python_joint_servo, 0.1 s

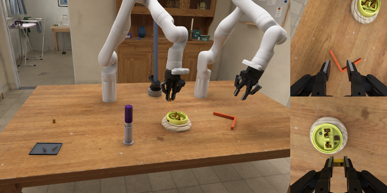R joints 48 30 11 94 -6 57 -22, 415 -28 167, -1 -1 -100, 21 -98 1, 22. L joints -17 28 -8 95 -17 63 85, 501 314 200, -3 -34 -94, -92 -36 16, 36. Camera 1357 -371 578, -90 20 -39, 20 98 4
right.servo_j([0.832, 0.521, 0.190, 1.648, -0.103, 0.995, -0.392])
right.gripper.move(0.022)
left.servo_j([-0.288, 0.482, -0.138, 1.663, -0.296, 1.105, 1.489])
left.gripper.move(0.036)

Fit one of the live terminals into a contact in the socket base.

right.servo_j([0.859, 0.595, 0.169, 1.653, -0.117, 0.906, -0.411])
right.gripper.move(0.000)
left.servo_j([-0.287, 0.483, -0.137, 1.661, -0.296, 1.107, 1.487])
